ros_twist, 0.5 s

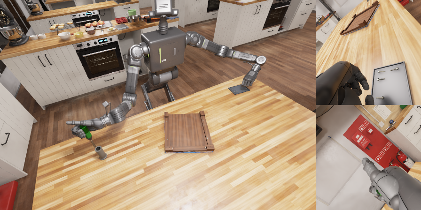R 480 -688 287, 71 -71 -1, -71 -71 0, 0, tips 65 95 80, 22 47 76, 5 47 76, -12 45 76, -30 52 78. L 363 544 44, 3 -10 -99, -32 94 -11, 3, tips 18 -34 106, 18 -60 107, 6 -43 74, -10 -40 66, -21 -39 59. Base. Camera 1013 -469 850, -68 25 -69, 41 91 -7

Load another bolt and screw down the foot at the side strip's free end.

right_twist: {linear: {x: 0.000, y: 0.000, z: 0.000}, angular: {x: 0.00, y: 0.00, z: 0.00}}
right_gripper: {position: 0.000}
right_thumb: {thumb_x: 0.000, thumb_y: 0.000, thumb_z: 0.000}
right_index: {index_x: 0.000, index_y: 0.000, index_z: 0.000}
right_middle: {middle_x: 0.000, middle_y: 0.000, middle_z: 0.000}
right_ring: {ring_x: 0.000, ring_y: 0.000, ring_z: 0.000}
right_little: {little_x: 0.000, little_y: 0.000, little_z: 0.000}
left_twist: {linear: {x: 0.000, y: -0.004, z: -0.029}, angular: {x: 0.00, y: 0.00, z: -0.02}}
left_gripper: {position: 0.003}
left_thumb: {thumb_x: 0.000, thumb_y: 0.000, thumb_z: 0.000}
left_index: {index_x: 0.000, index_y: 0.000, index_z: 0.000}
left_middle: {middle_x: 0.000, middle_y: 0.000, middle_z: 0.000}
left_ring: {ring_x: 0.000, ring_y: 0.000, ring_z: 0.000}
left_little: {little_x: 0.000, little_y: 0.000, little_z: 0.000}
cmd_vel: {linear: {x: 0.000, y: 0.000}, angular: {z: 0.000}}
